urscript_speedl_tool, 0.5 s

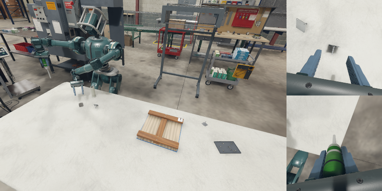R -897 537 1244, 0 100 0, -98 0 -18, 31. L -564 738 1071, 26 72 -65, -93 0 -37, 56. Base. Camera 1595, 2 56 82, 100 -4 0

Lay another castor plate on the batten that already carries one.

speedl(in_tool([0.000, 0.000, 0.000, 0.00, 0.00, 0.00]), a=5) # right
rq_move(255) # right
speedl(in_tool([-0.038, -0.005, 0.041, -0.01, 0.00, 0.01]), a=5) # left
rq_move(126) # left
set_base([0.000, 0.000, 0.000])
